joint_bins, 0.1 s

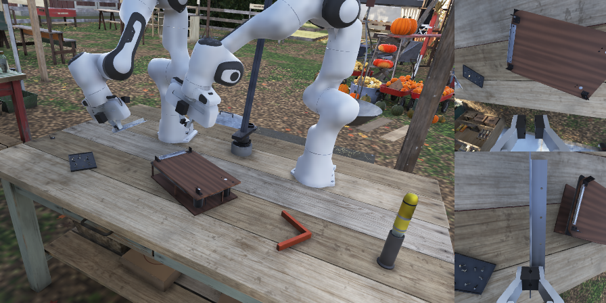R joints 1 -6 -8 149 21 57 -16, 428 -356 179, -26 33 -91, 13 94 31, 1. L joints 42 -1 5 134 18 35 -154, 423 -45 268, 3 -28 -96, 13 95 -27, 11. Camera 1263 511 648, -82 -38 -43, -45 89 8

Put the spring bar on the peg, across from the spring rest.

132 131 131 123 140 132 129 1 125 126 124 126 139 138 115 34
